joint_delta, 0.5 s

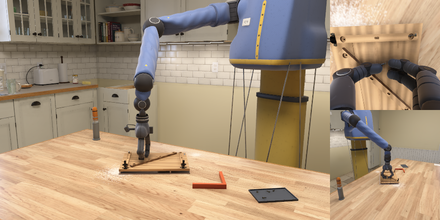R joints 81 9 -127 66 -51 6 -80, 845 -42 31, 0 0 -100, -62 -78 0, 12, tips 0 -18 159, 15 16 161, -15 16 160. Torso joints 927. Base. Camera 1505 1152 523, -54 -82 -19, -83 55 0

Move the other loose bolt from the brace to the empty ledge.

R500500500500500500500488t500508499i500491499m500491500 B500500500
